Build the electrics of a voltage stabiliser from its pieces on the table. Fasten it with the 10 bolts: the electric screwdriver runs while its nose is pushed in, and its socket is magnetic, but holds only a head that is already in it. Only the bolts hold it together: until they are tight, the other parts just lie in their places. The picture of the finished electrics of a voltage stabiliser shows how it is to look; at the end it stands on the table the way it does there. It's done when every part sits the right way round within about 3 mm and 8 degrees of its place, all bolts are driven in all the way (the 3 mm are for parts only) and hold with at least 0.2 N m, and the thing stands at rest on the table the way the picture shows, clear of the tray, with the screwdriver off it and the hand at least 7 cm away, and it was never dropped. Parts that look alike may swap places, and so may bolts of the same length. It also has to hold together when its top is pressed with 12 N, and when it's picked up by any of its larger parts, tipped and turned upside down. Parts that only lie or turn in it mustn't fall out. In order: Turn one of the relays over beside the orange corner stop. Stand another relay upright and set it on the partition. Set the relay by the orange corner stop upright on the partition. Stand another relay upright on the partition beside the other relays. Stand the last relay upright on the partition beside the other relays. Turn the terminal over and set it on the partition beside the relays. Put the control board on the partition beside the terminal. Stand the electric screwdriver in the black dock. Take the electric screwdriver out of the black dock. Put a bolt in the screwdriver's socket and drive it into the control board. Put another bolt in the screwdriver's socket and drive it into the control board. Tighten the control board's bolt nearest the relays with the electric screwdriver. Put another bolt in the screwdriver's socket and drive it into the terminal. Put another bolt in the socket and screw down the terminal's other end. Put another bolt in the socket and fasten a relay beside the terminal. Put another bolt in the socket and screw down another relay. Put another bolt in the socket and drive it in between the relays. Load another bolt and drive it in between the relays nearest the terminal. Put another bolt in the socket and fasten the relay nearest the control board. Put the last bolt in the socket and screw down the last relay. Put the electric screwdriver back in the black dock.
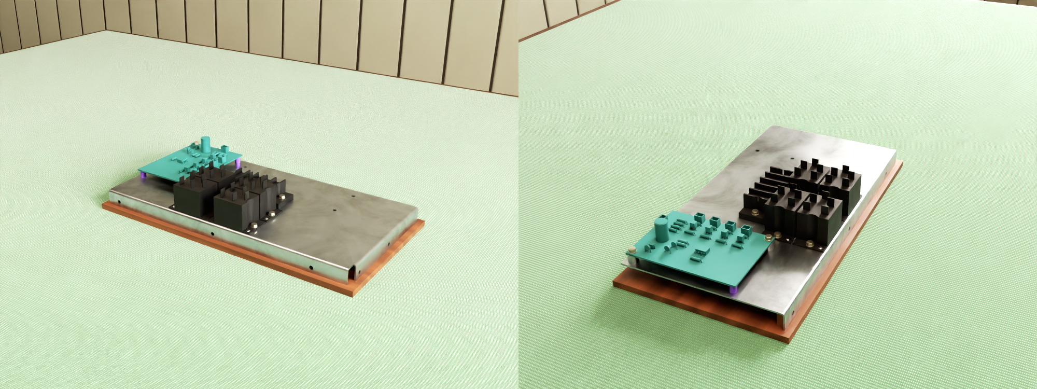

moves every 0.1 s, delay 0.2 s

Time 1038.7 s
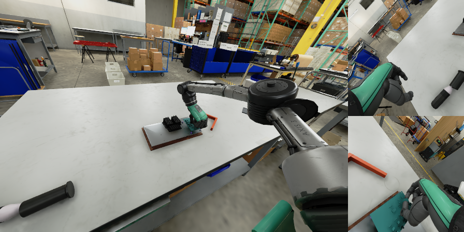C535 R547597372501600501578500437001t518534606i519556608m506545563r490543556l478542551e569527319 L386537280500600501519501402021t515478624i515428626m506456574r490459566l478461559e385532183 E472522

hold
hold
hold
hold
hold
hold
hold
hold
hold
Ri501494497
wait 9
R501501500499500499500
R501502499499499498500
R500503499499498497500
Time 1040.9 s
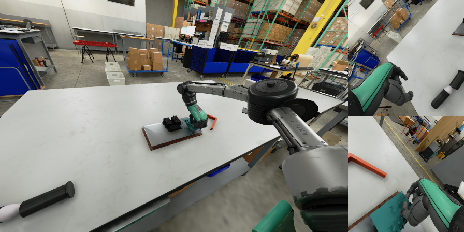C535 R547597372501600501578500437001t518534606i519556608m506545563r490543556l478542551e569527319 L386537280500600501519501402021t515478624i515428626m506456574r490459566l478461559e385532183 E472522

R500503499499497497500
R500503500
R500502500
R500502500
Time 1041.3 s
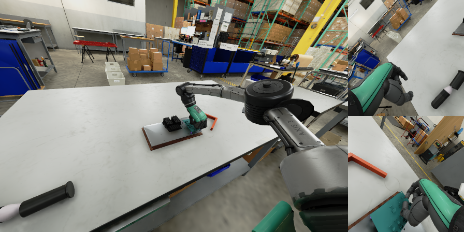C535 R548599371505600499579496439001t518534606i519556608m506545563r490543556l478542551e568528319 L386537280500600501519501402021t515478624i515428626m506456574r490459566l478461559e385532183 E472522

R500502500
R500502500
R500502500t500503499i501495497
R500502499t500501500i501498499
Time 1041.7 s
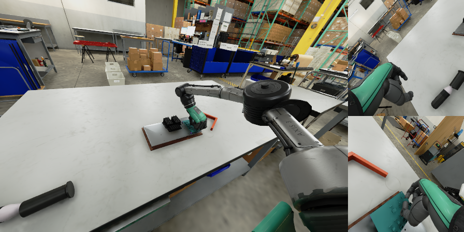C535 R547600371505600499580496440001t518534606i519556608m506545563r490543556l478542551e567528319 L386537280500600501519501402021t515478624i515428626m506456574r490459566l478461559e385532183 E472522

Rt500499500i500501500
hold
R500500500t500498500i499502500
Rt500495500i499507500m500499503r500498502l500498502
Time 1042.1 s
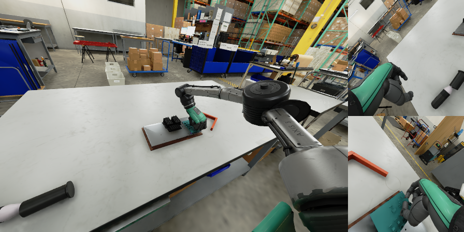C535 R547600371505600499580496440001t518534606i519556608m506545563r490543556l478542551e567529319 L386537280500600501519501402021t515478624i515428626m506456574r490459566l478461559e385532183 E472522

Rt500495501i499508500m500499507r500499503l500498505
Rt500498500m500498507r500498507l500499504
Rm500500506r500498507l500499505
Rm500500504r500499505l500499504
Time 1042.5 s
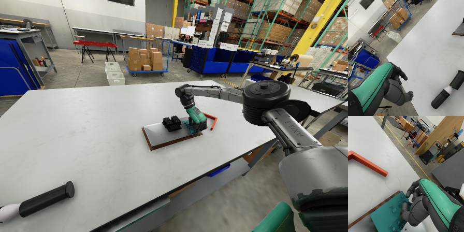C535 R547601371505600499580496440007t518530606i518561608m506544565r490542557l479541552e567529319 L386537280500600501519501402021t515478624i515428626m506456574r490459566l478461559e385532183 E472522

Rm500501503r500500503l500499504
hold
Rm500500501
Rm500500501
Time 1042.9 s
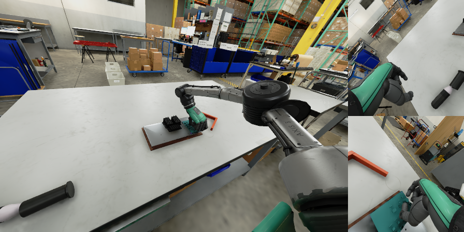C535 R547601371505600499580496440010t518530606i517565608m506543573r490541565l479539559e567529319 L386537280500600501519501402021t515478624i515428626m506456574r490459566l478461559e385532183 E472522

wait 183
R500499500
R500491500
R501482500500499500500
R501475499500494500500e506484497
R499473499500487500500
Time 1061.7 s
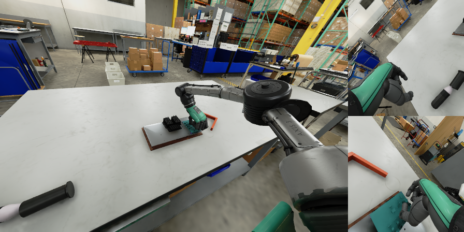C535 R547599371505600499580495440010t518530606i517565608m506543574r490541566l478539559e567528319 L386537280500600501519501402021t515478624i515428626m506456574r490459566l478461559e385532183 E472522

R498473498500483500500
R499476497500482500500
R499478497500481500500
R498479497500481500500
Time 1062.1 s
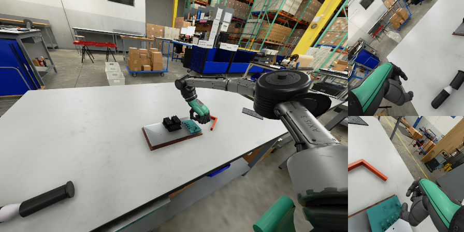C535 R547587371505600500590496456010t518530606i517565608m506543574r490541566l478539559e571521318 L386537280500600501519501402021t515478624i515428626m506456574r490459566l478461559e385532183 E472522

R498480497500481500500
R499481497500481500500e512487492
R499481497500481500500 Le500501500
R499482497499481500500e514491492
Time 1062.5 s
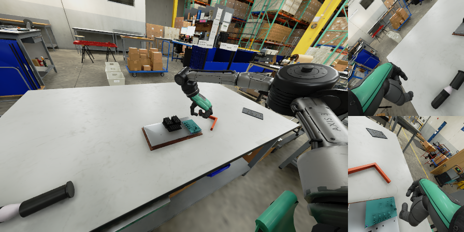C535 R546579370504600502598496482010t518530606i517565608m506543574r490541566l478539559e577516315 L386536280500600501519501402021t515478624i515428626m506456574r490459566l478461559e385532183 E472522

R498479498500481501500
R499485497500481500500
R497483498500481500500
R497484498499481500500
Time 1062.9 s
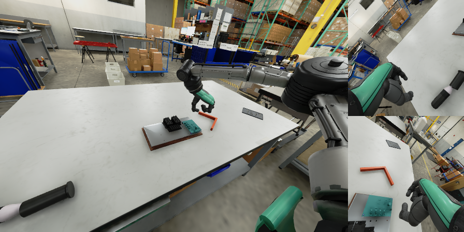C535 R545572369503600502600497507010t518530606i517565608m506543574r490541566l478539559e582512312 L386537280500600501519501402021t515478624i515428626m506456574r490459566l478461559e385532184 E472522

R498483498500481500500
R499482497500481500500
R499483497500481501500e515496489
R499483497500481501500
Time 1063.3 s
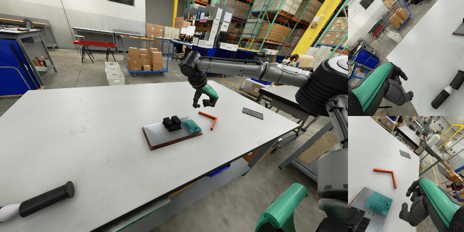C535 R544564368503600503593497538010t518530606i517565608m506543574r490541566l478539559e588510308 L386537280500600501519501402021t515478624i515428626m506456574r490459566l478461559e385532183 E472522

R498483498500481500500e516506492
R498482498500481500500
R499485497499481500500
R499484497500481500500
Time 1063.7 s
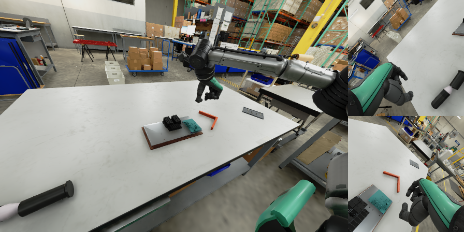C535 R544556366501600503578497562010t518530606i517565608m506543574r490541566l478539559e595510303 L387536279500600501519501402021t515478624i515428626m506456574r490459566l478461559e385532183 E472522

R499484498500481500500e514511493
R499484498500481500500 Le500498499
R499485498499481500500
R498483498500481501500
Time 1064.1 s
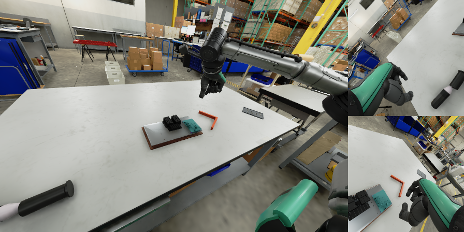C535 R543549365501600503558497581010t518530606i517565608m506543574r490541566l478539559e601513300 L387536279500600501519501402021t515478624i515428626m506456574r490459566l478461559e385532183 E472522

R498484497500481501500
R498483497500481500500e509511496
R499483497500481500500
R500483497499481500500
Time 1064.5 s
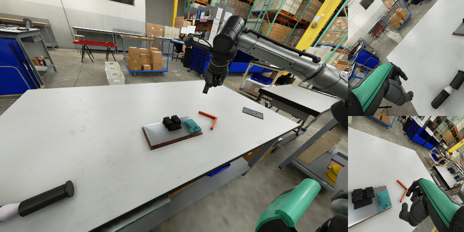C535 R542543364499600502533498594010t518530606i517565608m506543574r490541566l478539559e605516297 L386536280500600501519501402021t515478624i515428626m506456574r490459566l478461559e385532183 E472522

R500483497499481500500
R499482497500481500500
R499482498500481500500
R498482497500481501500
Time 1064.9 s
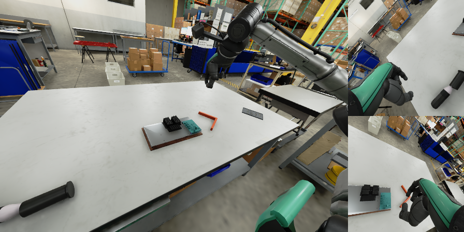C535 R541537363500600501506499600010t518530606i517565608m506543574r490541566l478539559e608519296 L386537280500600501519501402021t515478624i515428626m506456574r490459566l478461559e385532183 E472522

R496483495500481501500
R495486492500481500500
R493494489500481500500
R491504487499481500500
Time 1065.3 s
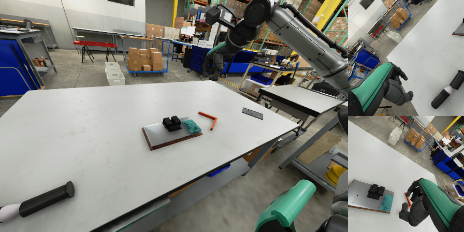C535 R540529361499600501478499598010t518530606i517565608m506543574r490541566l478539559e609520295 L386537280500600501519501402021t515478624i515428626m506456574r490459566l478461559e385532183 E472522

R490511487499481500500
R491515487500481500500
R491517487500481500500
R492517488500482500500
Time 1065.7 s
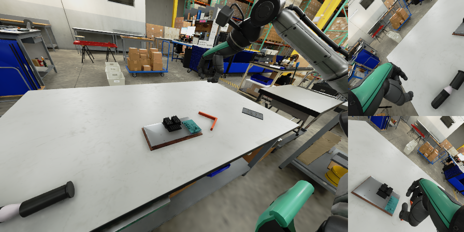C535 R536532356499600500452500588010t518530606i517565608m506543574r490541566l478539559e611522294 L386537280500600501519501402021t515478624i515428626m506456574r490459566l478461559e385532183 E472522

R495511492500488500500
hold
hold
R500500500
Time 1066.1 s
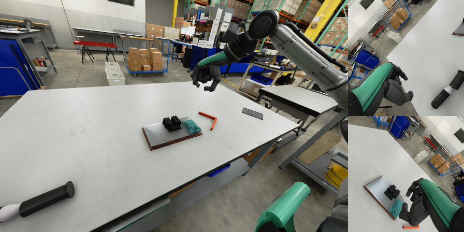C535 R534537352500600500435500576010t518530606i517565608m506543574r490541566l478539559e613526292 L386537280500600501519501402021t515478624i515428626m506456574r490459566l478461559e385532183 E472522

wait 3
R500499500
hold
B492500500
B477500500
B461501500
B453501499
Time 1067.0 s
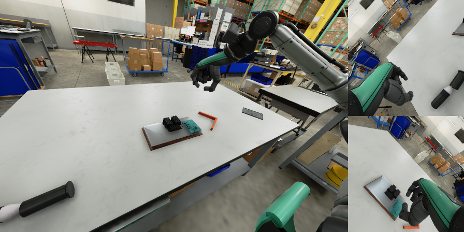C535 R534537352500600500435500576010t518530606i517565608m506543574r490541566l478539559e613526291 L386537280500600501519501402021t515478624i515428626m506456574r490459566l478461559e385532182 E472522

B453501499
B461500500
R498503505499500500500 B475500500
hold
